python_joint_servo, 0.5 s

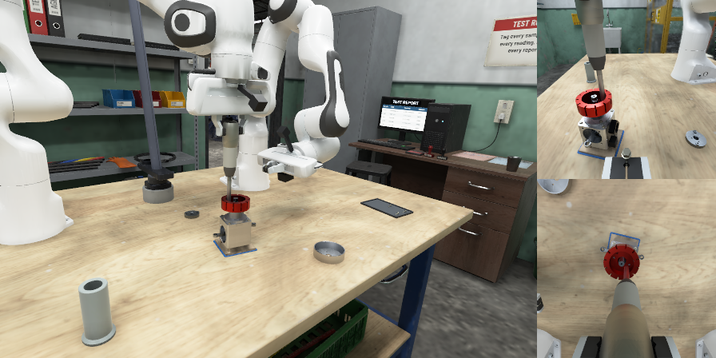R joints 4 -5 41 129 4 55 43, 415 7 291, -1 0 -100, 0 -100 0, 37. L joints -66 15 64 161 81 69 14, 364 174 165, 0 -99 -16, -100 0 -1, 2. Camera 1004 -402 389, -71 64 -28, 66 75 5
right.servo_j([0.076, -0.081, 0.717, 2.251, 0.070, 0.959, 0.750])
right.gripper.move(0.037)
left.servo_j([-1.158, 0.259, 1.115, 2.808, 1.419, 1.198, 0.239])
left.gripper.move(0.002)

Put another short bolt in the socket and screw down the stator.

right.servo_j([0.076, -0.080, 0.717, 2.261, 0.068, 0.943, 0.752])
right.gripper.move(0.000)
left.servo_j([-1.153, 0.254, 1.123, 2.808, 1.433, 1.197, 0.247])
left.gripper.move(0.000)
